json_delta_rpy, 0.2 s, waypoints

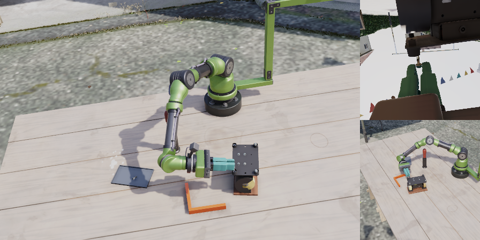R 506 -66 139, 14 98 -13, -99 13 -7, 8. Camera 1516 -245 1210, -77 2 -64, 11 99 -11

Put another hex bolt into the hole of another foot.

{"arm": {"position": {"x": 3.5, "y": -1.8, "z": -0.1}, "rotation": {"roll": 0.0, "pitch": 0.1, "yaw": 0.0}, "grip": 0.00}}
